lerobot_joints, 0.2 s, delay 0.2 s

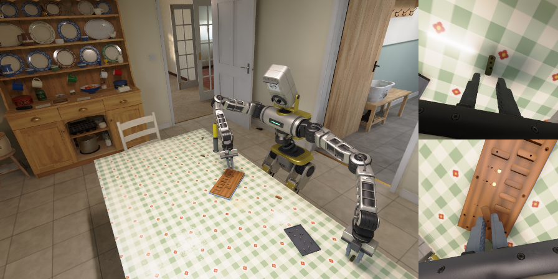R joints 111 29 -125 108 -73 50 3, 409 -75 91, 0 22 -98, 90 -43 -10, 11. L joints 71 80 -88 49 -81 75 156, 344 675 38, 0 0 -100, -13 99 0, 29. Torso joints 348. Base. Camera 1137 885 936, -46 -76 -47, -84 54 -5
{"right_j1.pos": 111.3, "right_j2.pos": 29.5, "right_j3.pos": -125.4, "right_j4.pos": 108.1, "right_j5.pos": -72.5, "right_j6.pos": 49.8, "right_j7.pos": 3.2, "right_grip.pos": 10, "left_j1.pos": 71.1, "left_j2.pos": 79.9, "left_j3.pos": -88.4, "left_j4.pos": 49.4, "left_j5.pos": -81.3, "left_j6.pos": 74.9, "left_j7.pos": 155.7, "left_grip.pos": 26, "t1.pos": 347.6, "forward.pos": 0.0, "left.pos": 0.0, "turn_left.pos": 0.0}

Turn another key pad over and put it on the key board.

{"right_j1.pos": 110.1, "right_j2.pos": 26.8, "right_j3.pos": -125.6, "right_j4.pos": 106.6, "right_j5.pos": -76.8, "right_j6.pos": 57.0, "right_j7.pos": -32.3, "right_grip.pos": 0, "left_j1.pos": 71.7, "left_j2.pos": 80.3, "left_j3.pos": -88.2, "left_j4.pos": 50.0, "left_j5.pos": -81.8, "left_j6.pos": 75.5, "left_j7.pos": 156.1, "left_grip.pos": 26, "t1.pos": 343.3, "forward.pos": -0.1, "left.pos": 0.0, "turn_left.pos": 0.0}
